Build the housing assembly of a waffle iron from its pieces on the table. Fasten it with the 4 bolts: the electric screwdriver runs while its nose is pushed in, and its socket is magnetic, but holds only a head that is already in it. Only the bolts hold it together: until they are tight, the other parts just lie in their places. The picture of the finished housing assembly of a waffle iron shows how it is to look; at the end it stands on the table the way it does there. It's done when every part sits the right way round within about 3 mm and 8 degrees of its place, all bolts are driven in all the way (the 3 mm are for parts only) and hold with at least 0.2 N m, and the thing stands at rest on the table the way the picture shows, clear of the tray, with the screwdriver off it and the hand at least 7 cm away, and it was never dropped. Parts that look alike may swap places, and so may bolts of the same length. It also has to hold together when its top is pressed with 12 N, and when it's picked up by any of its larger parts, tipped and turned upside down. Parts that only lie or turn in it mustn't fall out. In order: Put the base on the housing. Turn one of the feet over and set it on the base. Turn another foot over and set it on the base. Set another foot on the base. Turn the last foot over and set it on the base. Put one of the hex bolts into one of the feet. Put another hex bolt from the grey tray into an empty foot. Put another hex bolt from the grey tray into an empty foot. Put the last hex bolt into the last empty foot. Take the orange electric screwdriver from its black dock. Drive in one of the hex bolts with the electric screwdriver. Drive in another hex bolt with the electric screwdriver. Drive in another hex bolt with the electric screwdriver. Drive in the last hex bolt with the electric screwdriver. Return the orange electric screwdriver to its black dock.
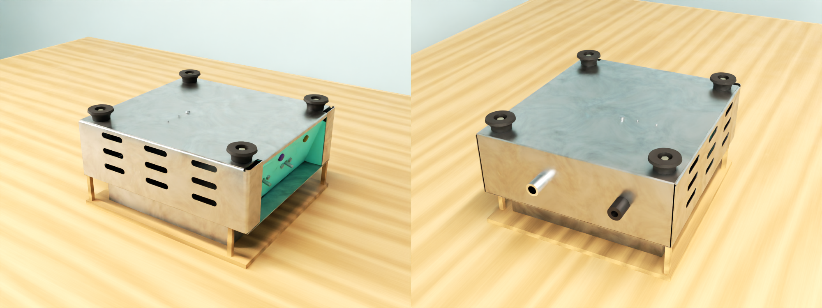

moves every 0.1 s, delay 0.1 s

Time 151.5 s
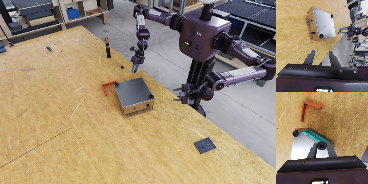C544 R496706513476595480556531577032e502620595 L554682430453565559503434575048e659628422

R532501482515484487500e501482448
R524504487512487488500e505483456
R516507493508491491500
R508509497504494495500e502498481
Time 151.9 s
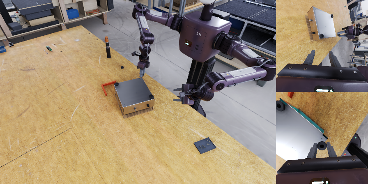C544 R509707505496600497540504592032e503614576 L554683430453565559503434575048e659628422

R503511501502497497500
R501508501
R500505501
hold
